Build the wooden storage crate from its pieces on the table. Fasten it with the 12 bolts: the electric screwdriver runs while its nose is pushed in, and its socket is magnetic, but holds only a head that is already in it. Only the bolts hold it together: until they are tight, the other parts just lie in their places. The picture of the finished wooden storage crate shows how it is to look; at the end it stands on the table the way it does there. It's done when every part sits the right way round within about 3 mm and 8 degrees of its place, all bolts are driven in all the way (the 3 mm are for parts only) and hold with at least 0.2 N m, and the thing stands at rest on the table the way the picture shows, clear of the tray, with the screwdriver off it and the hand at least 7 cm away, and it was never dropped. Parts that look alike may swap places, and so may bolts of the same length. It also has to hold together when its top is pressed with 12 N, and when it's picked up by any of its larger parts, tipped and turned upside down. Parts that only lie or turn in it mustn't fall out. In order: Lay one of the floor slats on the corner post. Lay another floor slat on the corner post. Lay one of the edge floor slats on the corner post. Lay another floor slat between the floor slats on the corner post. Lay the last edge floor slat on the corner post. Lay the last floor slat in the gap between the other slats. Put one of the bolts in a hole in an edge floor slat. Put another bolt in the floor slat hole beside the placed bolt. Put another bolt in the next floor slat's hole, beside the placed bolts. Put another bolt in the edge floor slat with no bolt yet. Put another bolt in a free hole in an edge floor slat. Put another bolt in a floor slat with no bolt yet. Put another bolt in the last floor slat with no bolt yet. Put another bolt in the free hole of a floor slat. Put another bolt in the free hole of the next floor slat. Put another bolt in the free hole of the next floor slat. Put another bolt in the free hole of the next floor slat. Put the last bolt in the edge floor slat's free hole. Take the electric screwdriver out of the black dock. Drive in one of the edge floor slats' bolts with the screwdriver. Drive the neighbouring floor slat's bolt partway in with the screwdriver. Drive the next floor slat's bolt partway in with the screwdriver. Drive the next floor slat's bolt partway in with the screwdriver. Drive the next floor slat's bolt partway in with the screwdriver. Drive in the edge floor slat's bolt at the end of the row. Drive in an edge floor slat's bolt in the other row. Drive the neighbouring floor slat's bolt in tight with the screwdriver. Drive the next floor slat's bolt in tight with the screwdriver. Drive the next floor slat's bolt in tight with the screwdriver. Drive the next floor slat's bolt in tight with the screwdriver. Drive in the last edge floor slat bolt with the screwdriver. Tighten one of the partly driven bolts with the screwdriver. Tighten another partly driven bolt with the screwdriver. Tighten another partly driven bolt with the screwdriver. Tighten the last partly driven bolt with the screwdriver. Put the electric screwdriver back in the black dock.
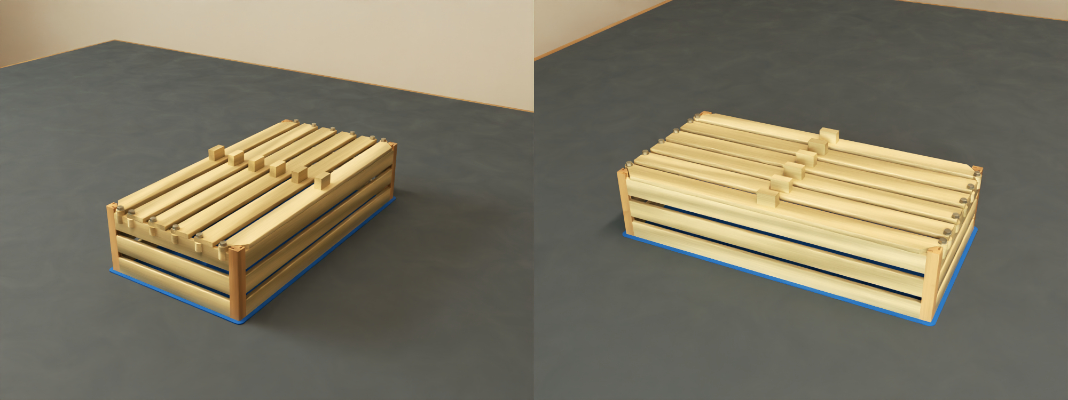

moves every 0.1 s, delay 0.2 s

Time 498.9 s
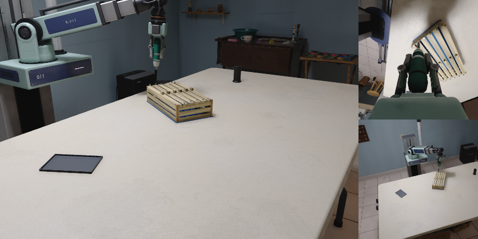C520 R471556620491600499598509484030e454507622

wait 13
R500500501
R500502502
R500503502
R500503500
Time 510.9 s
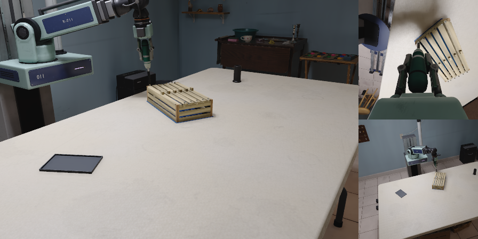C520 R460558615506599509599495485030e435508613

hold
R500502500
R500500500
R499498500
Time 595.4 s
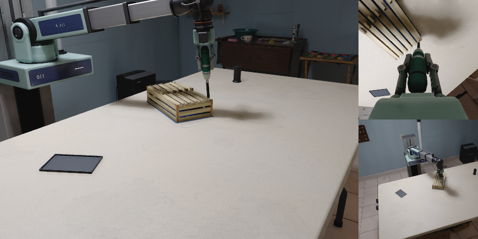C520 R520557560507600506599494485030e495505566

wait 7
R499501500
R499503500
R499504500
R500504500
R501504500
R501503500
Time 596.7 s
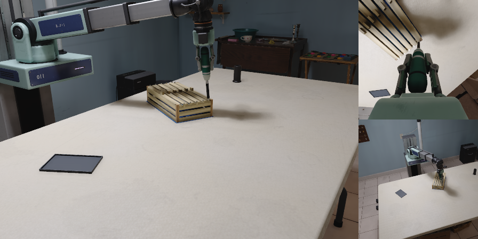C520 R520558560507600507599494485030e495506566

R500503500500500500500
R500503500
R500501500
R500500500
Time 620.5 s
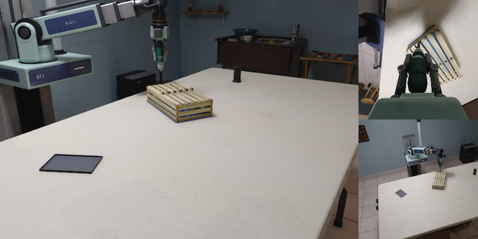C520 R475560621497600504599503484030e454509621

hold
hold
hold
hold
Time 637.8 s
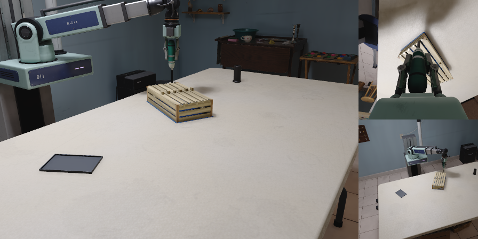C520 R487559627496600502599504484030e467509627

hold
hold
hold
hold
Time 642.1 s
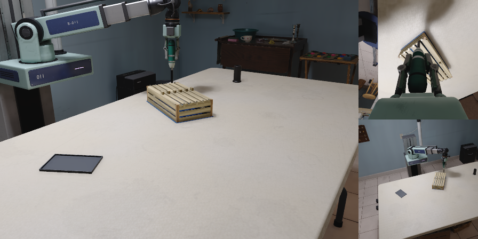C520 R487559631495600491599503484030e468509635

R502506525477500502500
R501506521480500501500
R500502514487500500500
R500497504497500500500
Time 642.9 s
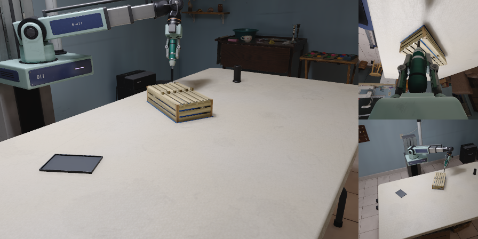C520 R488558640493593465599501483030e470511654

R525472518504500500500
R536475526504500500500
R545478532505500500500
R550482536505500500500
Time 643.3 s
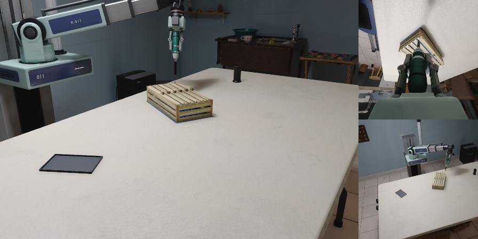C520 R495549644494595471599502483030e477502656

R552486539506500500500
R552489540506500499500
R552491540506500499500
R552493540506500499500
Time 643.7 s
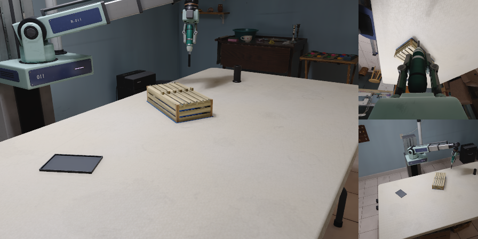C520 R512544657494597477599503483030e495496664

R553494541506500499500
R553495542506500499500
R554495541506500499500
R553495541506500500500
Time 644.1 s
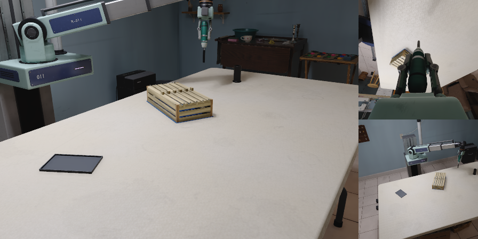C520 R531542670494598483599503484030e513493673

R553495540506500500500
R552496539506500499500
R551497539506500499500
R548499537506500499500
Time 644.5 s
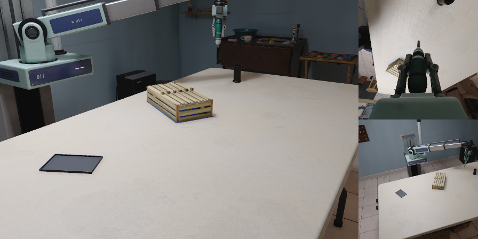C520 R549541684494599490599504484030e531491683

R545502535505500499500
R541506530505500499500
R536509526504500500500
R529513520504500500500
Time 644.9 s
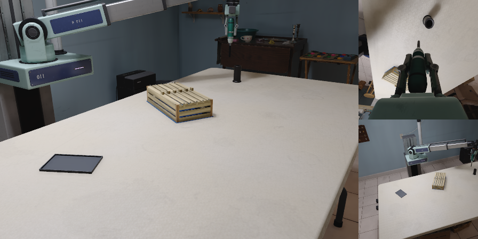C520 R565542696495600496599504484030e546491691

R522516515
R515517510502500499500
R508515505
R503511502501500500500
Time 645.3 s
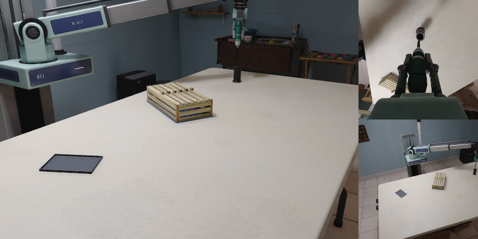C520 R574547702495600500599505484030e555496695

R500506501501500500500
hold
hold
hold
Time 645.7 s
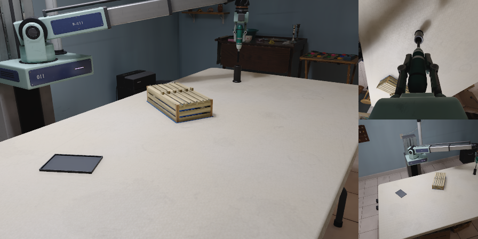C520 R574550702496600501599504484030e556498695

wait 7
R500501500
R500504500499500500500
R500510500
R500515500
R500520500
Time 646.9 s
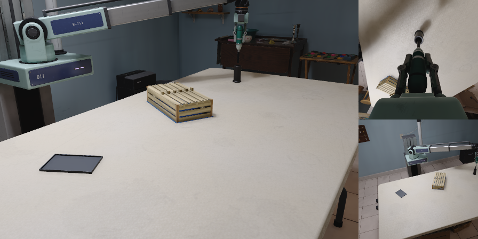C520 R574552702496600500599504484030e556500695

R500524500
R499526500
R499526500
R499524500
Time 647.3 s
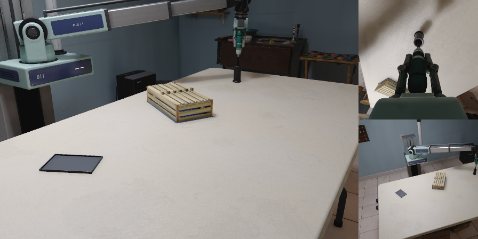C520 R574560702496600500599504484030e556507695

R499522500
R500522500
R500520500
R500517500
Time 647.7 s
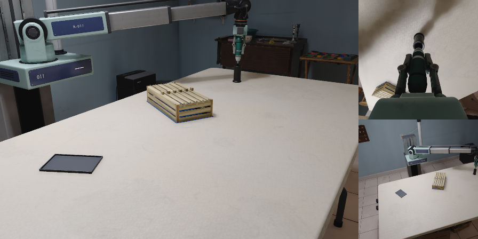C520 R574568702496600500599504484030e555515695

R500514500
R500510500
R500507500
R500504500
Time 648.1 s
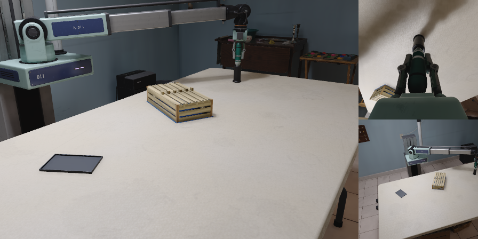C520 R574574702496600500599504484030e555520695

R500503501
hold
hold
hold
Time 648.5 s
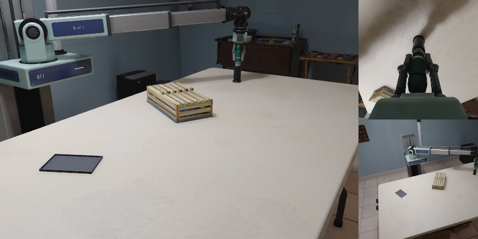C520 R574575703496600500599504484030e555521695

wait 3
R500500500500500500532
R500501500
hold
hold
R500500500
hold
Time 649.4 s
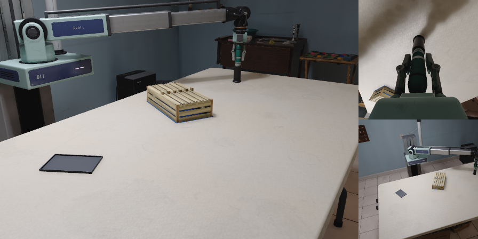C520 R574575703496600500599504484062e555521696

hold
R500496500
R500491500
R500482500
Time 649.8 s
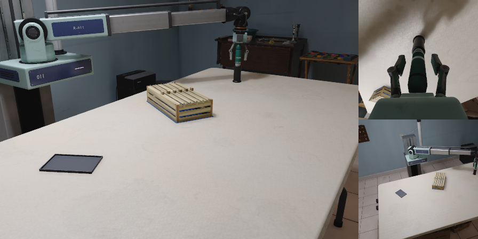C520 R574575703496600500599504484062e555521695

R500474500
R500466500
R500459500
R500457499
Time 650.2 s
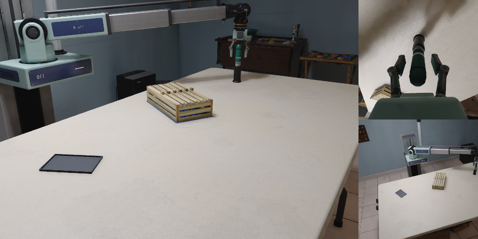C520 R574569703496600500599504484062e555514695

R500459499
R500465499
R500471500
R500478500
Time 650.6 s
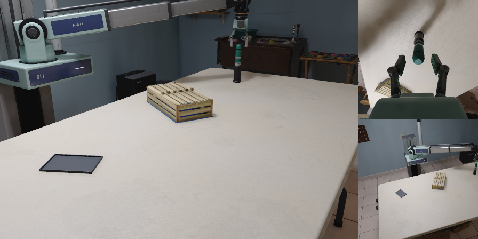C520 R574554703496600500599504484062e556501695

R500483500
R500489500
hold
hold
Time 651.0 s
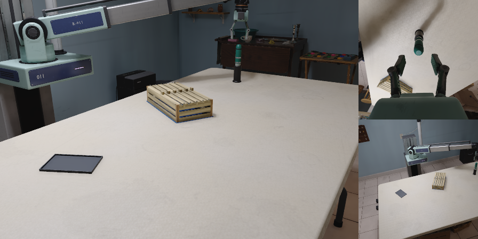C520 R574547702496600500599504484062e556495695

hold
hold
hold
hold
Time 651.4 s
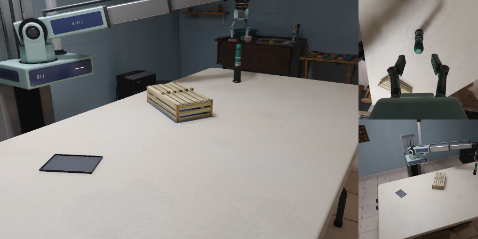C520 R574546702496600500599504484062e556495695

hold
hold
hold
hold
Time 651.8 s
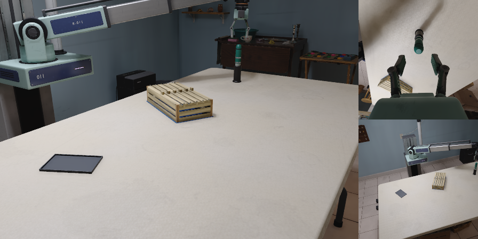C520 R574546702496600500599504484062e556495695

hold
hold
hold
hold
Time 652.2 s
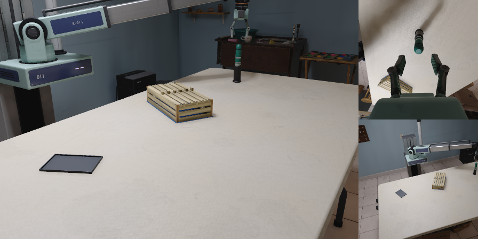C520 R574546702496600500599504484062e556495695

done
